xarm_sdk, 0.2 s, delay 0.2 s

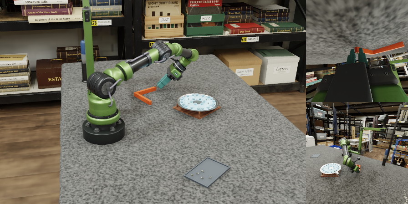R 325 388 792, -67 13 -73, -19 -98 0, 13. Camera -90 -1337 1534, 19 88 -43, 98 -21 1
arm.set_servo_cartesian([324.7, 387.9, 792.4, 179.9, 43.2, -11.0])
arm.set_gripper_position(119)

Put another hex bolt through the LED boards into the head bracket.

arm.set_servo_cartesian([321.4, 388.9, 784.5, 180.0, 51.7, -10.6])
